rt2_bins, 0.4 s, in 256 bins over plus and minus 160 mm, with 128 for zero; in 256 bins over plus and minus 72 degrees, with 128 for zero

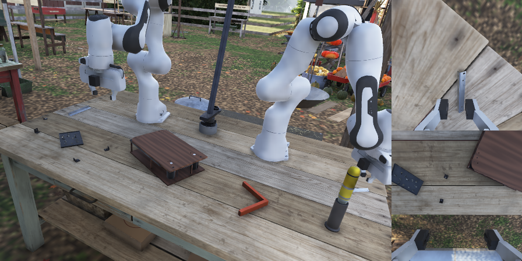R 515 -246 292, 0 0 -100, 0 100 0, 80. L 124 764 63, -3 -2 -100, 81 58 -3, 24. Camera 1264 510 648, -82 -38 -43, -45 89 8

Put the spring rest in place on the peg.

0 128 127 128 128 128 128 0 129 128 123 127 127 128 179
